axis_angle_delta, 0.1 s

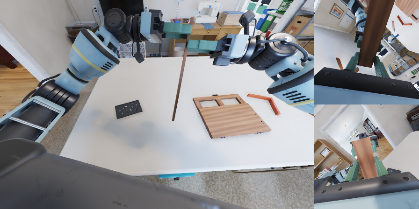R 553 -7 1134, 0 100 0, 87 0 -50, 44. L 569 13 1163, 0 -100 0, 87 0 -50, 44. Base. Head 13 50. Camera 204 17 1262, 63 14 -77, 22 -98 0

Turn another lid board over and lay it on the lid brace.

right position: 0.0 0.0 0.0; gripper: 3.8
left position: 0.0 0.0 0.0; rotation: -0.40 0.88 -0.24 0.1; gripper: 6.2
base: 0.0 0.0 0.0
